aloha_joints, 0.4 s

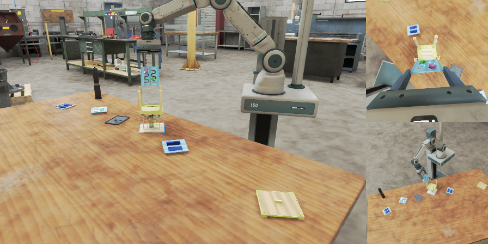R joints 79 38 -1 73 29 75 -109, 271 -559 1037, 44 16 -88, 34 -94 0, 85. Torso joints 506. Base. Camera 1465 -96 1231, -91 -23 -35, -24 97 0
[1.378, 0.670, -0.011, 1.283, 0.509, 1.310, -1.896, 0.77, 0.506, 0.000, 0.000, 0.000]

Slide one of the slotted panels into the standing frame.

[1.333, 0.647, -0.003, 1.277, 0.509, 1.314, -1.834, 0.74, 0.506, 0.000, 0.000, 0.000]
